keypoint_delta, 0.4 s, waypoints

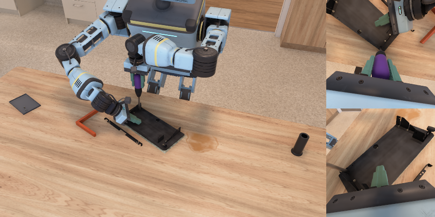R -105 912 979, 71 69 16, 21 0 -98, 0. L -106 772 1085, 0 100 0, -95 0 30, 34. Base. Camera 942, 1 65 76, 100 -1 0

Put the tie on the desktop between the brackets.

R500502500499501505501501497 L500496500509500498492500503
